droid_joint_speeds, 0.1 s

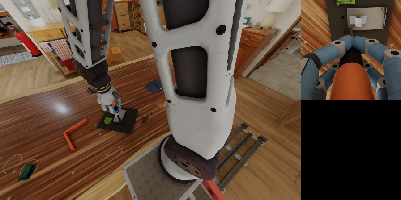R joints -22 14 134 -2 33 68, 640 133 910, 0 -3 -100, 72 -69 2, 0, tips 20 -3 146, 18 8 146, -18 6 146, -18 -6 146. Torso joints 375. Base. Head -34 50. Camera 289 147 1342, 53 -36 -77, -56 -83 0

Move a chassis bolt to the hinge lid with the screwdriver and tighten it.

[0.00, -0.04, -0.02, 0.00, 0.06, 0.00, 1.00, 0.000, 0.000, 0.000, 0.000, 0.000, 0.000, 0.000, 0.000, 0.000, 0.000, 0.000, 0.000, 0.000, 0.000, 0.000, 0.00, 0.00, 0.00]
